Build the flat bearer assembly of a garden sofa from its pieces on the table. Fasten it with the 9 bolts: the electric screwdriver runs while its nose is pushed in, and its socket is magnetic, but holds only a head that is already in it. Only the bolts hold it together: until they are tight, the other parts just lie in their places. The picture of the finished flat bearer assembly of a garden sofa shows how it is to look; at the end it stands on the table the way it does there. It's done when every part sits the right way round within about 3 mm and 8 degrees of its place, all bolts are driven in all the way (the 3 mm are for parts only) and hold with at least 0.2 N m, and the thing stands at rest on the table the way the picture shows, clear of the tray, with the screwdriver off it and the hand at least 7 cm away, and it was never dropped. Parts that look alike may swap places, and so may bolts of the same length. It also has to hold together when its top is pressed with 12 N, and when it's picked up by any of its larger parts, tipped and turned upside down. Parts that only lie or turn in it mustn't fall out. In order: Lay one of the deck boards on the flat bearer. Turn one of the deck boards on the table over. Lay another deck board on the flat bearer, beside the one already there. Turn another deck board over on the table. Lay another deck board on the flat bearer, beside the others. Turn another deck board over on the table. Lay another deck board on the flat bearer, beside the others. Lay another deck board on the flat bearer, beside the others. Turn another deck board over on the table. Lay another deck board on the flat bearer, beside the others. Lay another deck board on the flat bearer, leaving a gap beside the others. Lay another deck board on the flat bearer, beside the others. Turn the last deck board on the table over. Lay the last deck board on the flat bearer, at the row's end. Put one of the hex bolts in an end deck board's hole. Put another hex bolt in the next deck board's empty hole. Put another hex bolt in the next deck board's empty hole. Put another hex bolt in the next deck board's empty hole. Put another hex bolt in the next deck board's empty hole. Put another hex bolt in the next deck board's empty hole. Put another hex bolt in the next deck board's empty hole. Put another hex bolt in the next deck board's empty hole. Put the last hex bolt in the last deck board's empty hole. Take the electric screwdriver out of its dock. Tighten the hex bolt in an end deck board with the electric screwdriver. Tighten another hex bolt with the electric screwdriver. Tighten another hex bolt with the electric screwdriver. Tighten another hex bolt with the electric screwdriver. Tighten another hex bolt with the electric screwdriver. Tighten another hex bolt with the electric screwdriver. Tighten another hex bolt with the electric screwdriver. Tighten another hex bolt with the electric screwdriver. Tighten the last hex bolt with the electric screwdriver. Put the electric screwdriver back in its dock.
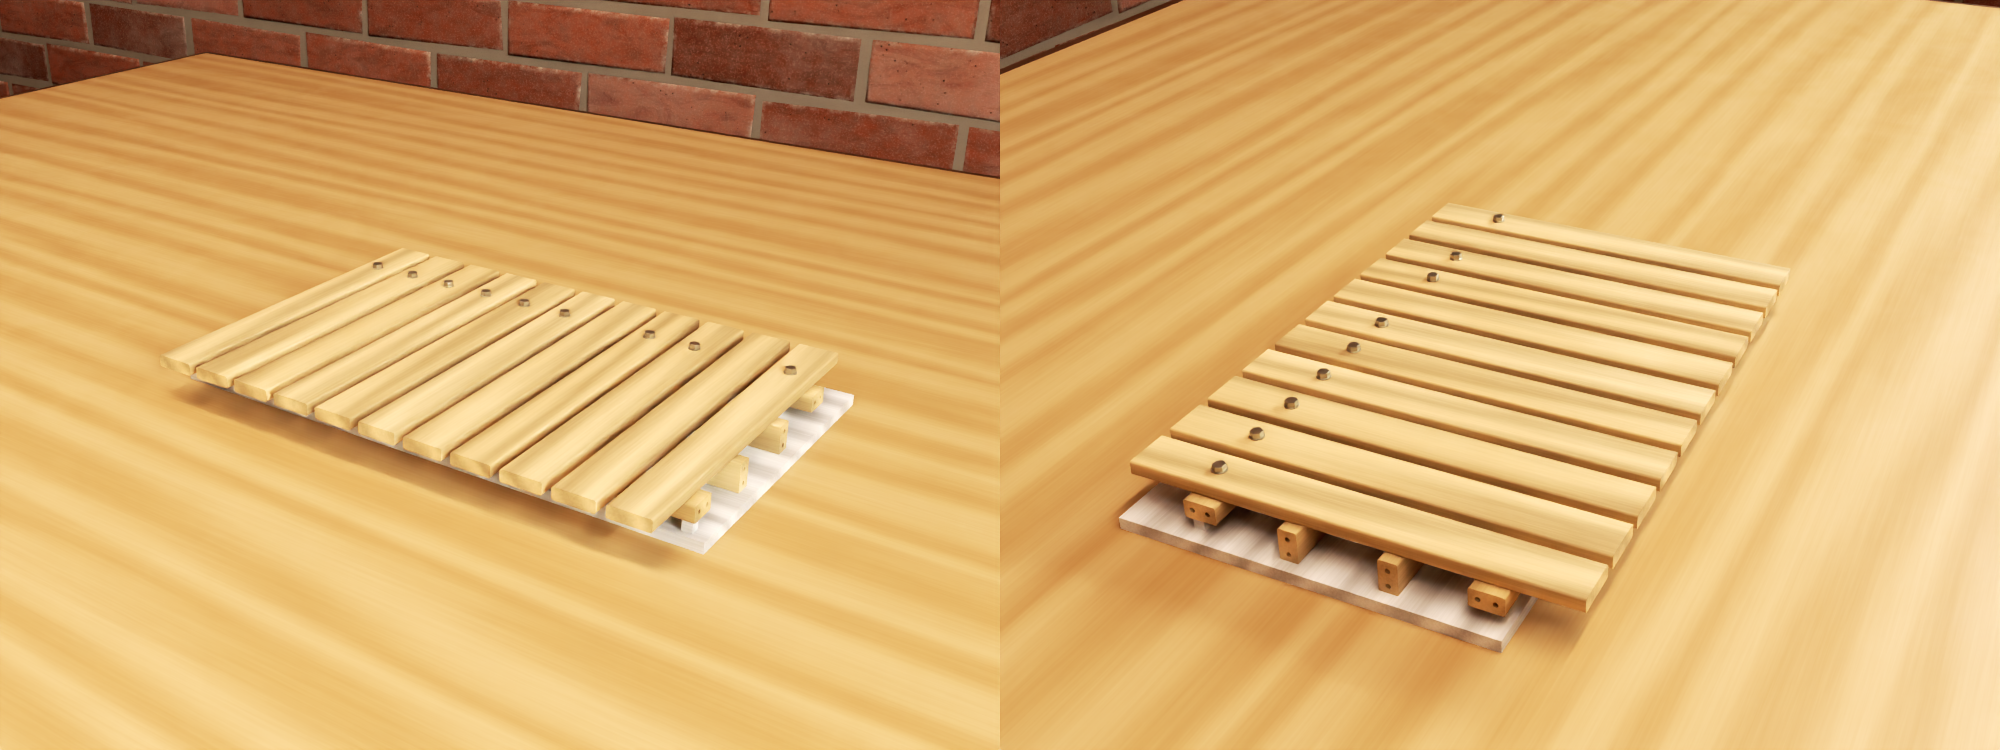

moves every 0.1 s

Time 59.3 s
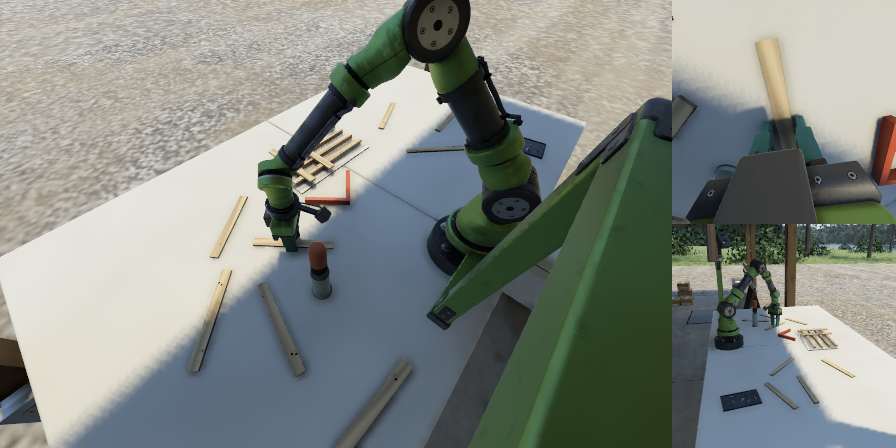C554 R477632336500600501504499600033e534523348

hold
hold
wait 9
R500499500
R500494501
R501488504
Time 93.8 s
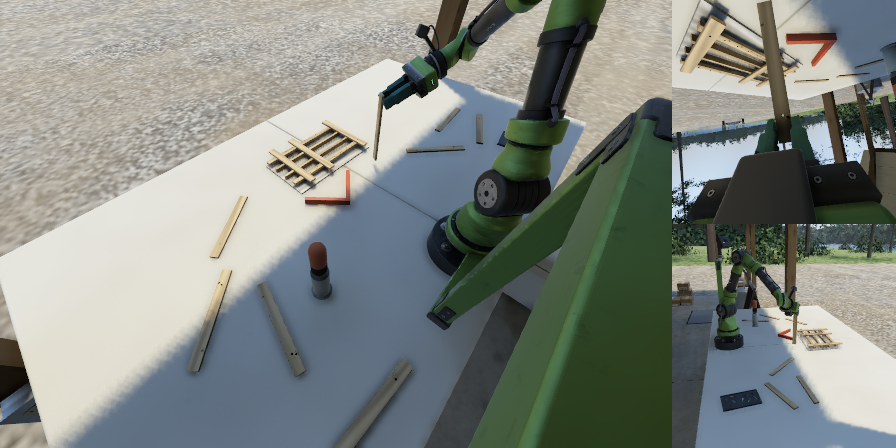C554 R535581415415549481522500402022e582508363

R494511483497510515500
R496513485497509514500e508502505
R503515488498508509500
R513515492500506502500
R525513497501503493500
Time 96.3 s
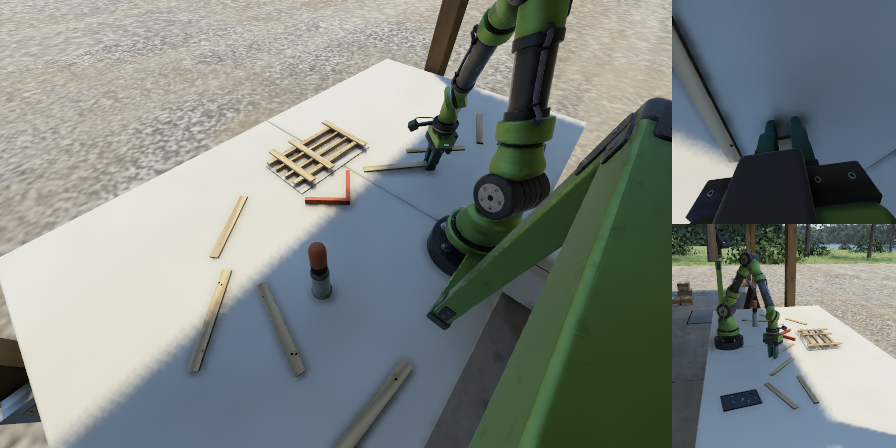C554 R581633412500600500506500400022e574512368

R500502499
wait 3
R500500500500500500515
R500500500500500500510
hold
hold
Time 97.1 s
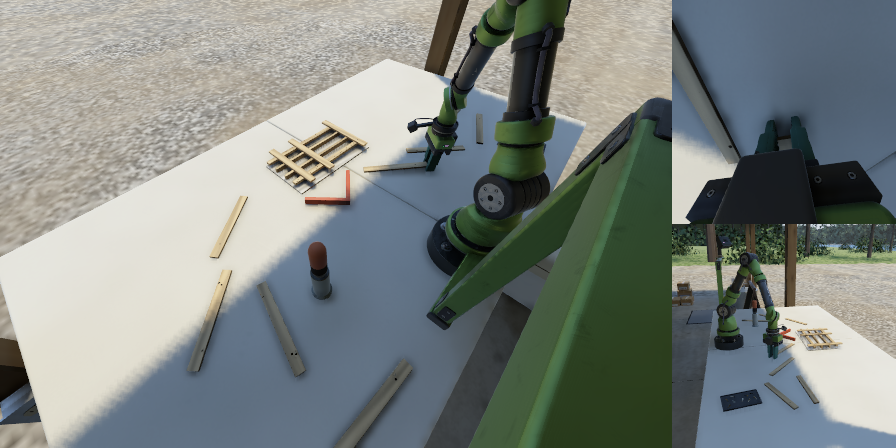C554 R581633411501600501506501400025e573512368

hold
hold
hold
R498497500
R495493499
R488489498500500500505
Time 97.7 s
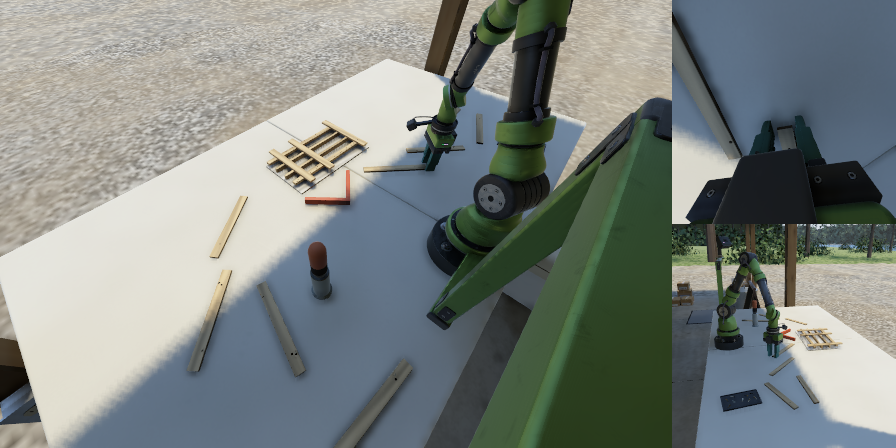C554 R580631411501600501506501400032e573511367

R478487498499500500504
R467486498
R459487499500499500506
R459489499
R463490499
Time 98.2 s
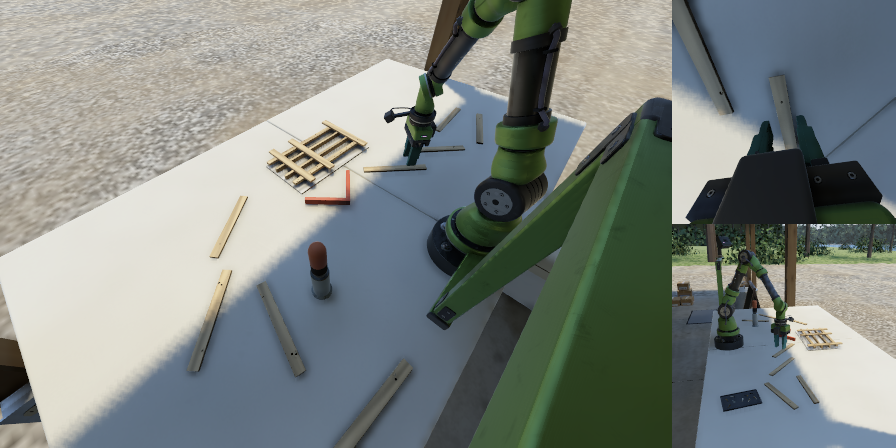C554 R561625410501600500507500400036e568509360

R472492499
R481494499
R491497499
hold
hold
R500500500
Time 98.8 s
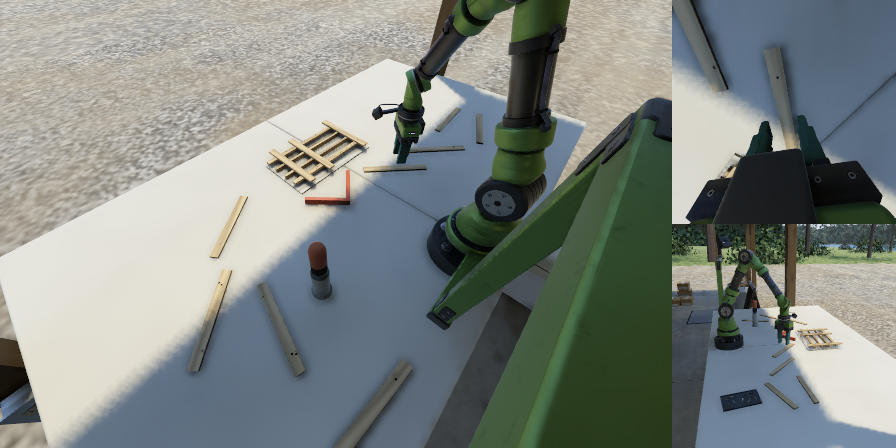C554 R555622410501600500507500400038e566509357

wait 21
R500501500
R500504500
R499508499500500500497
R498513499500500500507
R497518499
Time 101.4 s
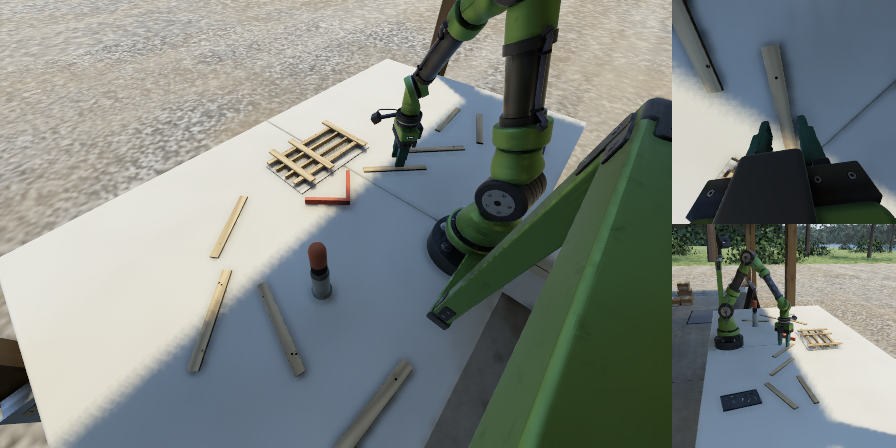C554 R554627410501600500507500400038e564510359

R498519499
R499516499
R499510499
R500506500
R500502500
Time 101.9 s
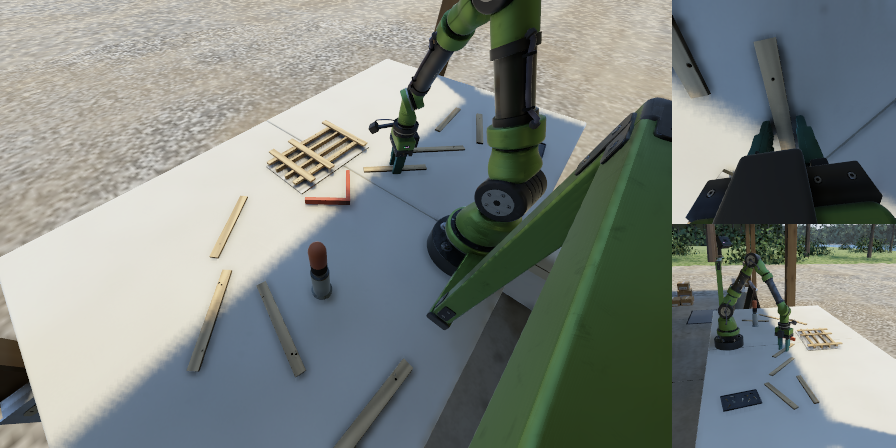C554 R553633409501600500507500400035e561513364

hold
R500500500500500500503
hold
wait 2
R500500500500500500503
R500500500500500500496
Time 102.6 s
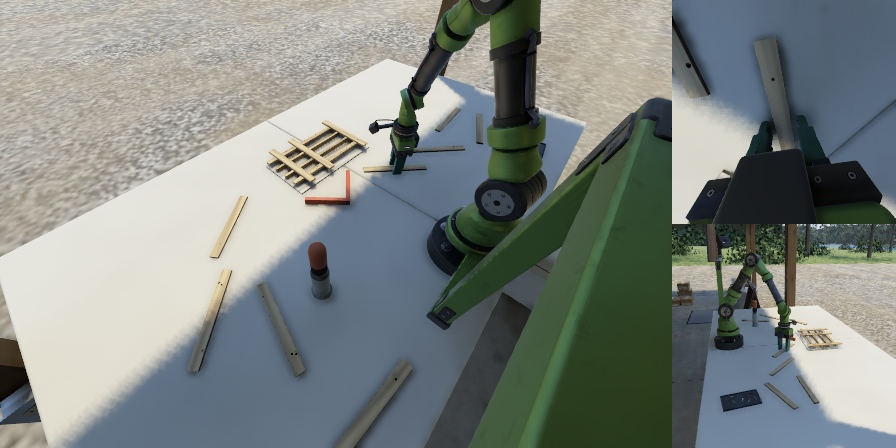C554 R553633409501600500507500400038e561513364

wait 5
R500500500500500500479
hold
hold
hold
hold
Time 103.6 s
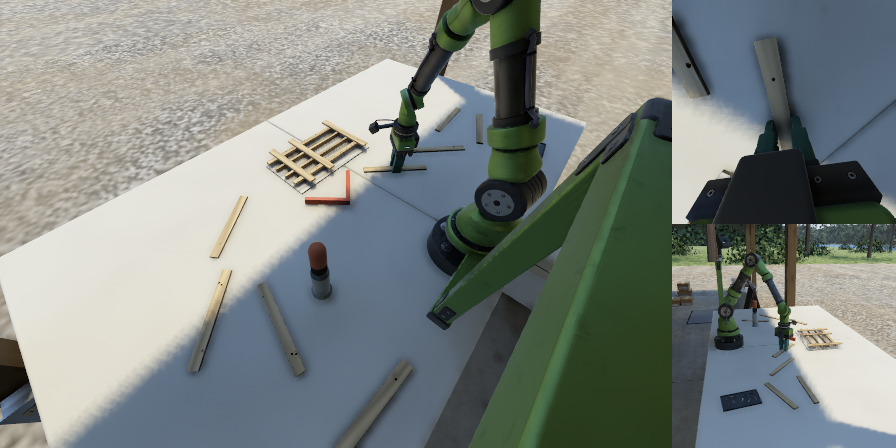C554 R553633409501600500507500400022e561513364

hold
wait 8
R500499500
R499495500
R498490501500501500500
R494481506500504500500
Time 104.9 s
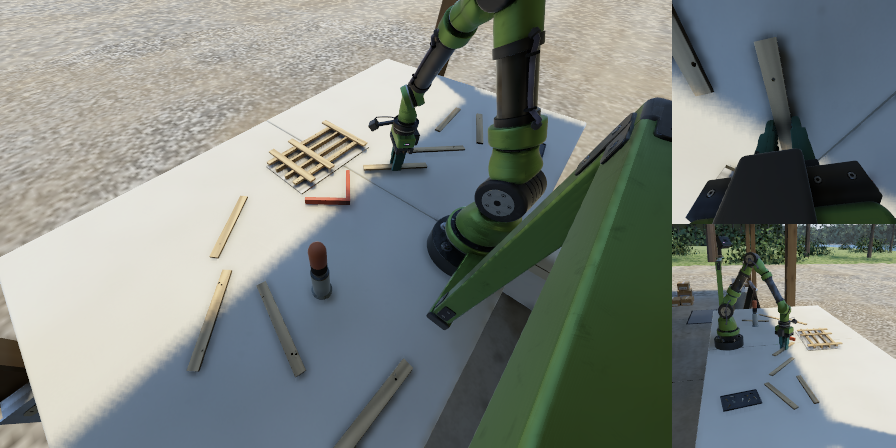C554 R553630410501600500506500400022e562512363

R488475511500507500500
R479475519500512500500
R470478525500516500500
R465482529500518500500
R462486531500519500500e481514513
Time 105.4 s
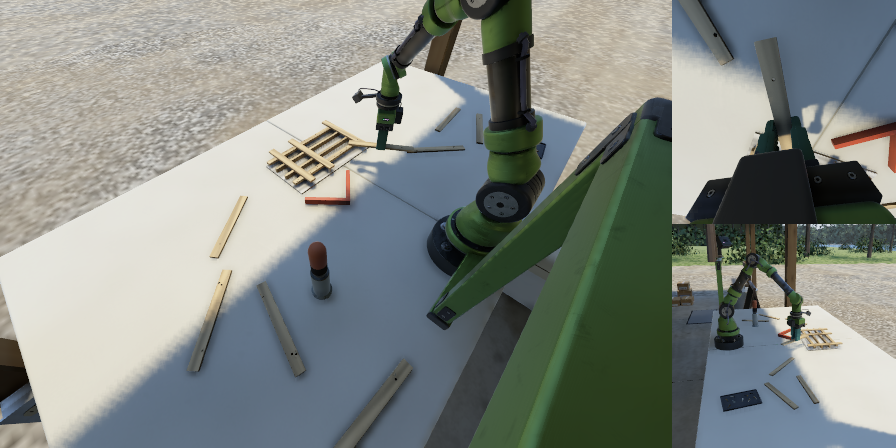C554 R539618422501600500479500402022e557513361

R461489532500519500500
R461492531500519500500
R461497530501519500500
R462501531501519501500
R462506530501519501500
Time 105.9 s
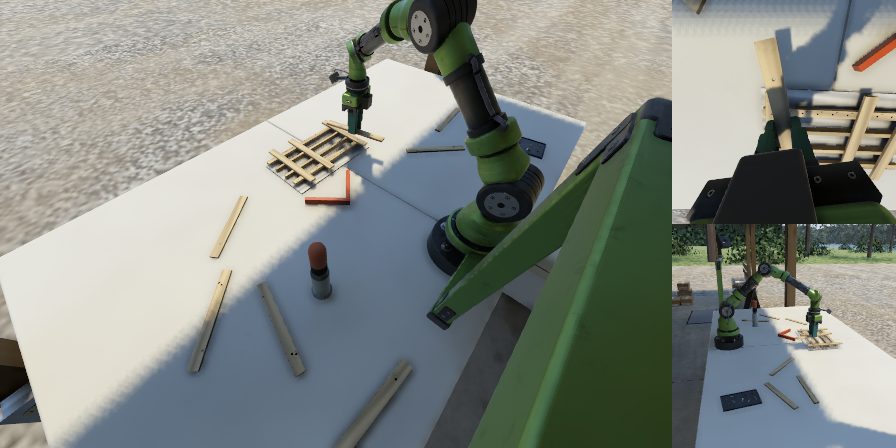C554 R518616438501600500446501416022e544526371

R464511528500518501500
R471515523500514500500
R481516517501509500500
R490513509501505501500
R496509503
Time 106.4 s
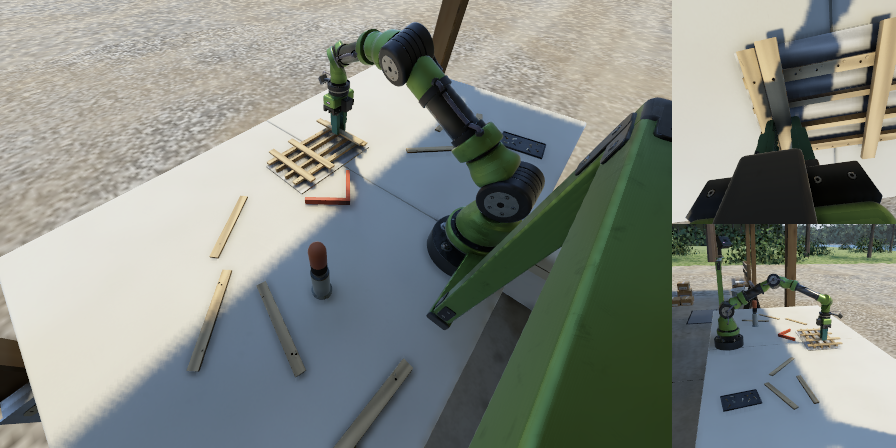C554 R506623447501600500431501428022e536542379

R499505501
hold
hold
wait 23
R500502500
R500504501
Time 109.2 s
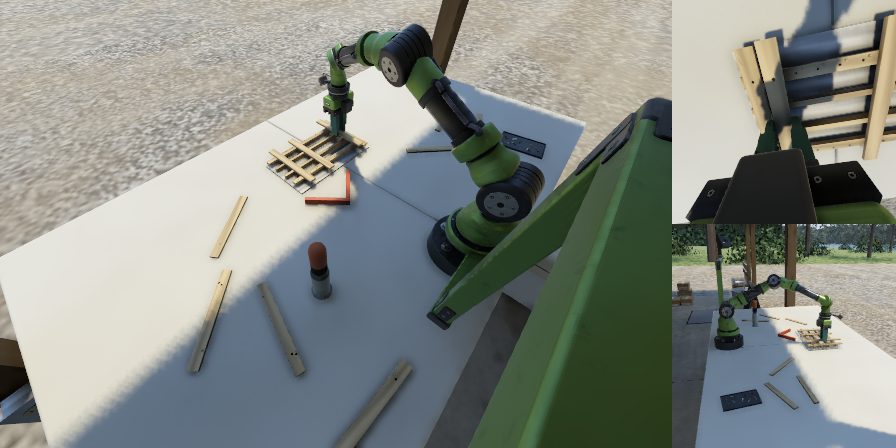C554 R506624447501600500431501428022e536542380

R500506501
R500506500
R500504500
R499502500
hold
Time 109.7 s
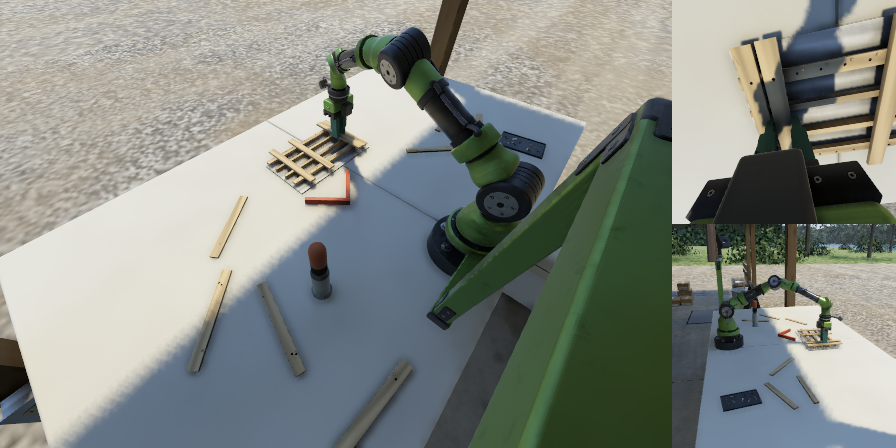C554 R506626448501600500431501428022e536544380

hold
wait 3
R500500500500500500514
R500500500500500500507
hold
hold
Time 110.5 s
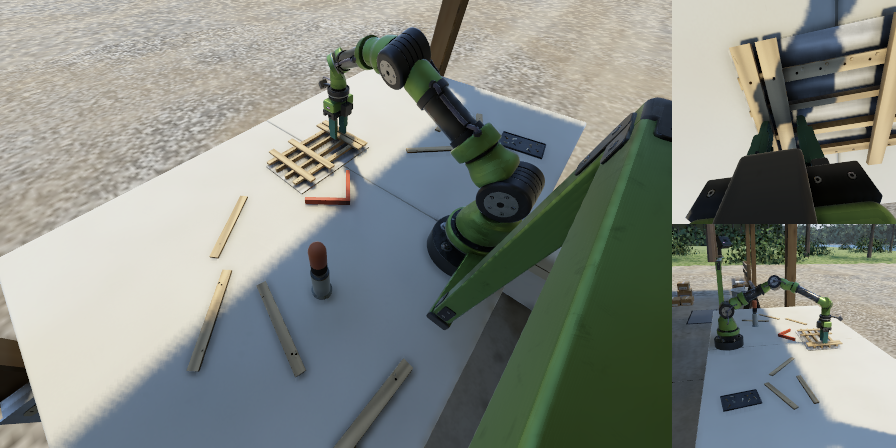C554 R506627448501600500431501428031e536544380

hold
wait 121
R500499500
R501496500
R504492499499499499500
R511487496498496497500
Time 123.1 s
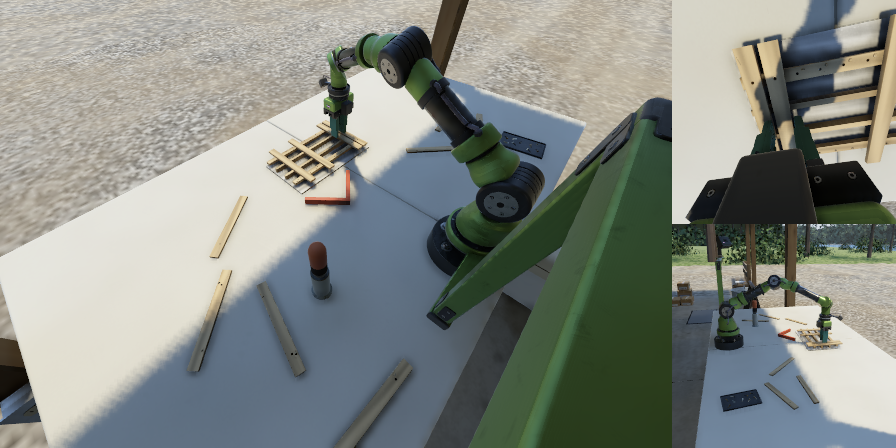C554 R507625447501600499431500427029e536543380

R518483494496493495505
R527485492494490493500
R534488492494488492503
R537491491493487491500
R538492491493487490500
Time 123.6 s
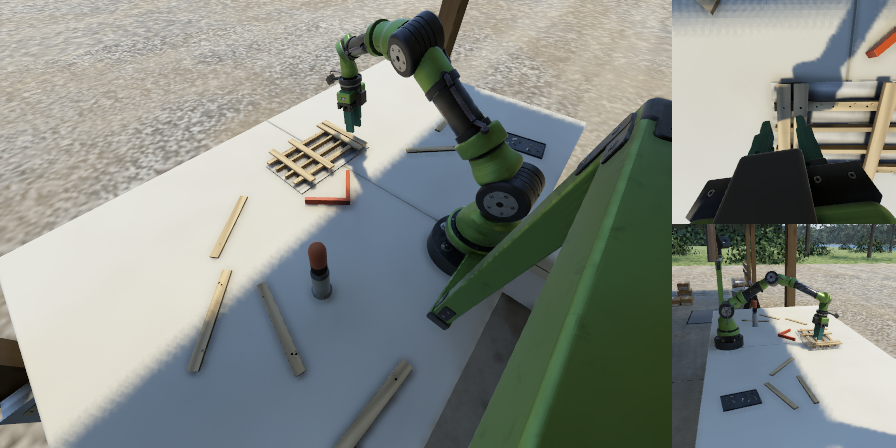C554 R522618443515599491446501416034e540537379

R538495490494486489500
R538496490495486489500
R537497491495486488500
R537497493495486488503
R537497493496487488500
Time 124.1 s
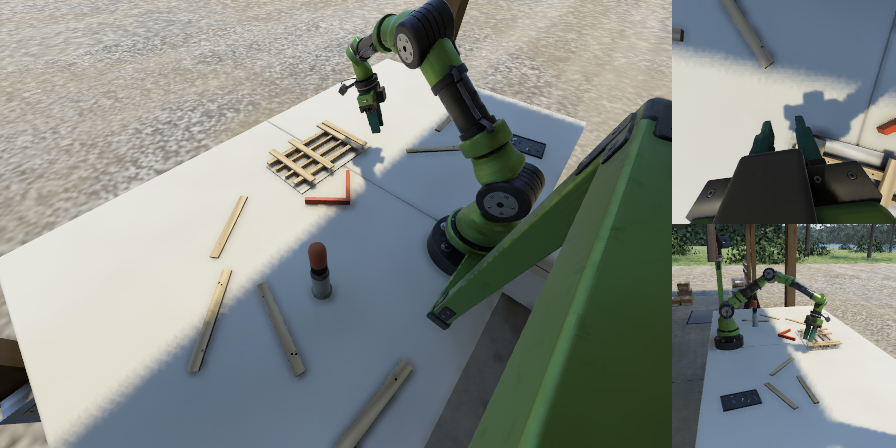C554 R542615439537592489470501405032e541533376

R537498493497487488504
R535500492497486488500
R535502493498486488505
R536503494499486488500
R535505494499487488500e500494493
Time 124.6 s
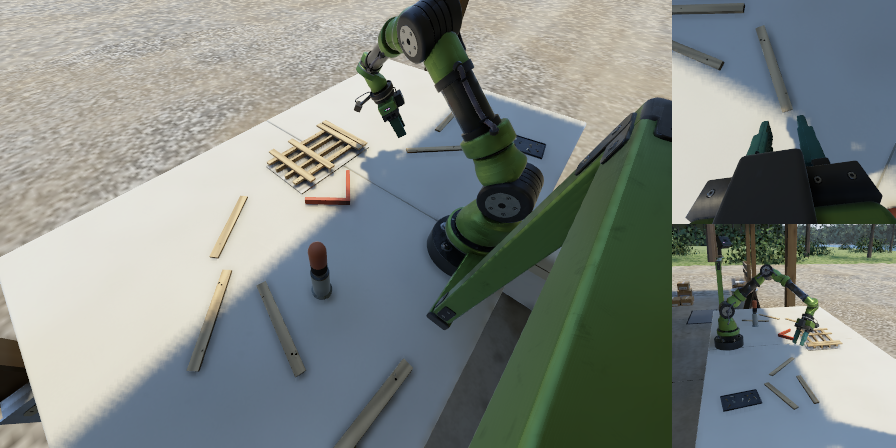C554 R559615435556583496492500400037e541529371

R530508495500489490500
R523510496500492493500
R514509498500495496500
R505508499500498498500
R501505499500500499504
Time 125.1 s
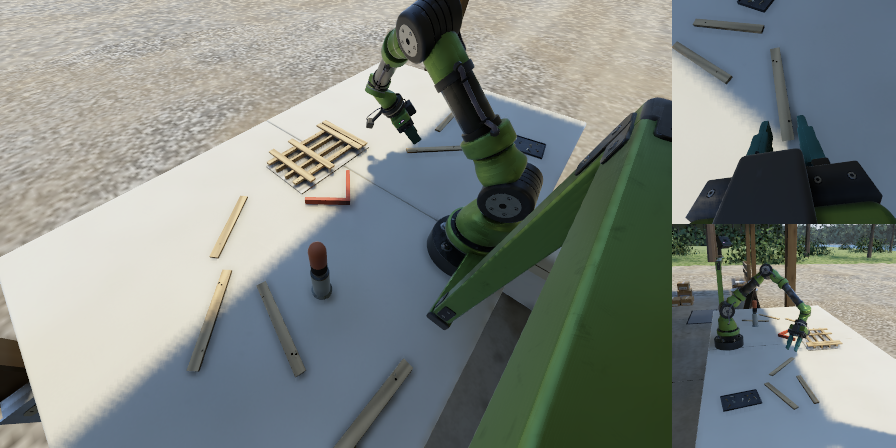C554 R572620434567574505508500400037e540529370

hold
hold
hold
R500500500500500500497
hold
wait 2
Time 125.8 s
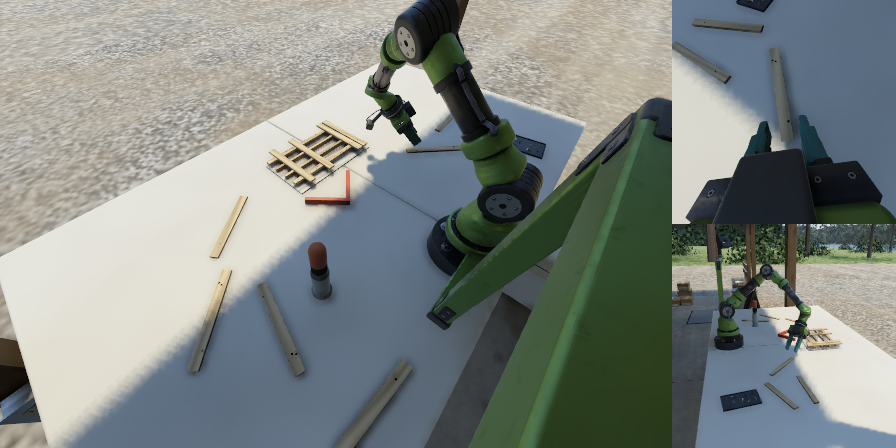C554 R572621433567574505508500400041e539529370

hold
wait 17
R500503500
R500507500
R499513501
R498517501
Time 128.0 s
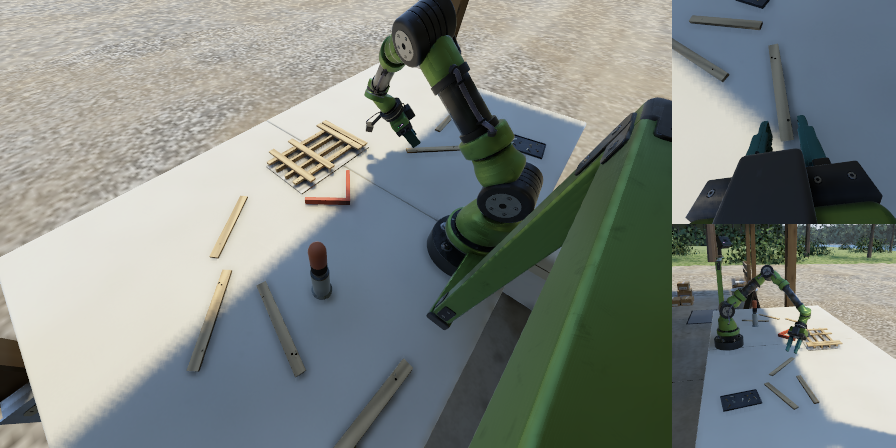C554 R572624433567574505508500400038e539531371

R499519501
R500518501
R500513501
R500507500
R500503500
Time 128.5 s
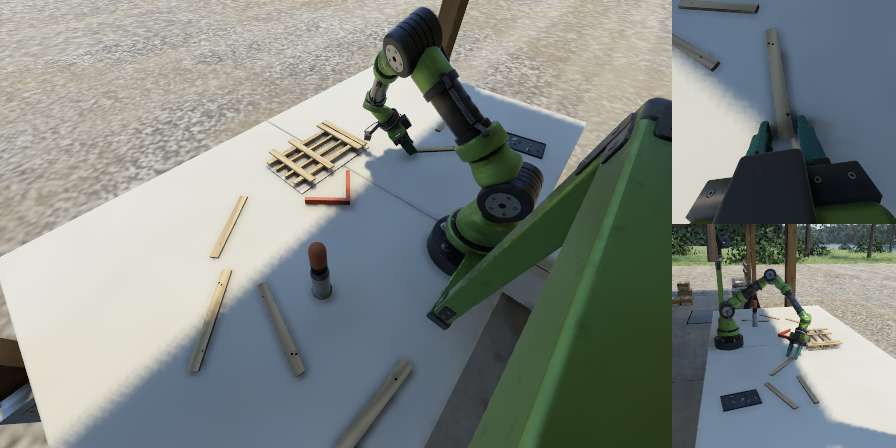C554 R571631434567574505508500400038e536536374

hold
R500501500500500500462
hold
hold
hold
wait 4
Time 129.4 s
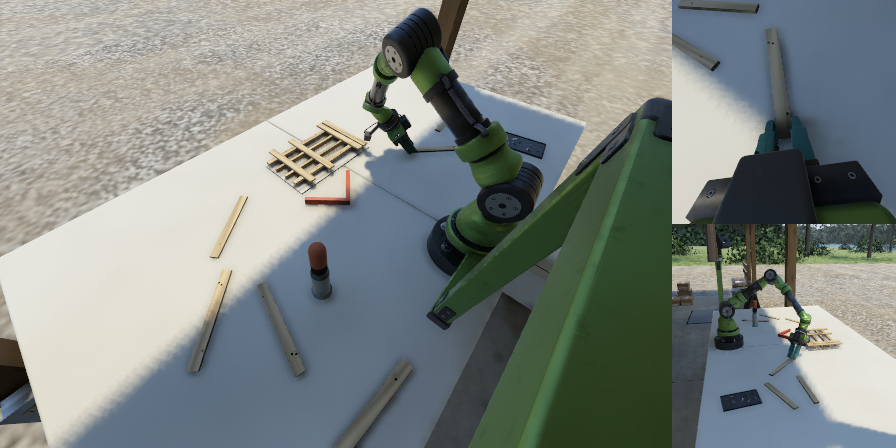C554 R571631434567574506508500400022e536536374

hold
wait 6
R501498499
R501493499500499501500
R500483499500499504500
R498471498499498508500
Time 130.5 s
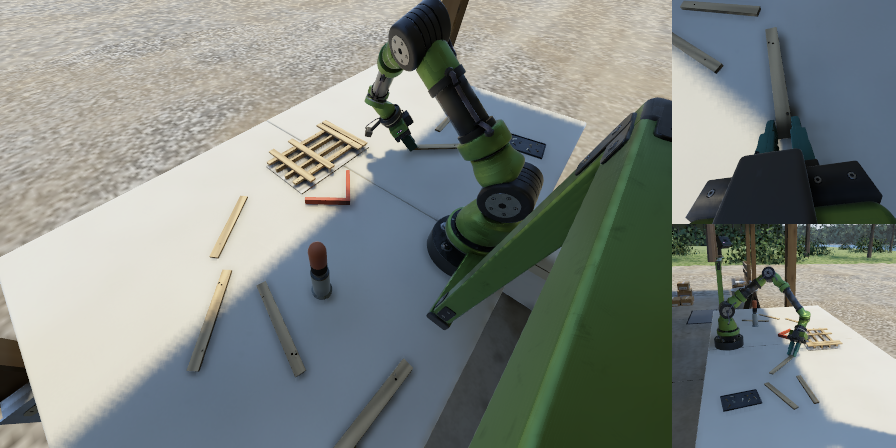C554 R571626433564576506509500400022e538533373

R498463495499496512500
R496460492498494514500
R494463488497492515500
R492468485497490515500
R491473483497489515500
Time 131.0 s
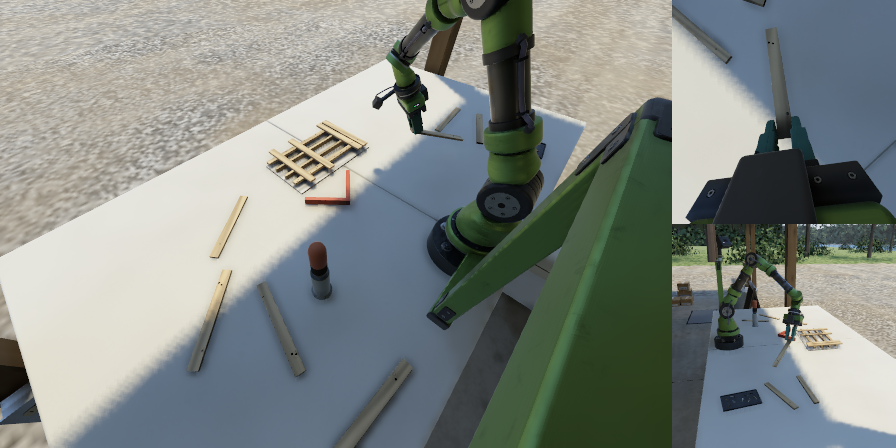C554 R568607428540591510524500403022e556513360

R489475481496489514500
R487476480495489514500
R486477479495489514500
R486478477494489514500
R485479476493489513500
